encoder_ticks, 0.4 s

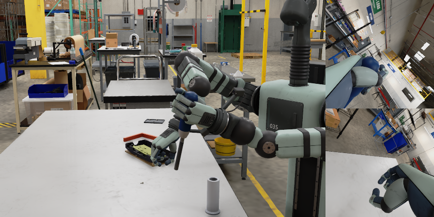R joints 124 22 62 100 66 14 -10, 576 -119 157, 8 -5 -100, 99 -9 9, 6, tips 14 26 90, 15 53 92, 6 37 62, -8 34 55. L joints 93 34 83 83 -30 25 3, 692 63 421, 39 -82 43, -87 -47 -11, 0, tips 30 -53 87, 16 -30 65, 5 -27 63, -7 -23 60. Torso joints 625. Base. Camera 1279 765 589, -61 -76 -22, -78 62 -1
3455,2293,2751,3184,2794,2206,1939,6,14,26,90,15,53,92,6,37,62,-8,34,55,3112,2435,2996,2997,1710,2328,2077,0,30,-53,87,16,-30,65,5,-27,63,-7,-23,60,625,0,0,2048

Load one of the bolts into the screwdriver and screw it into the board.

3478,2254,2689,3205,2855,2190,2177,6,14,26,90,14,53,91,6,37,62,-8,34,55,3113,2436,2996,3000,1712,2330,2077,0,27,-63,81,17,-37,43,5,-36,41,-8,-36,40,626,0,0,2048
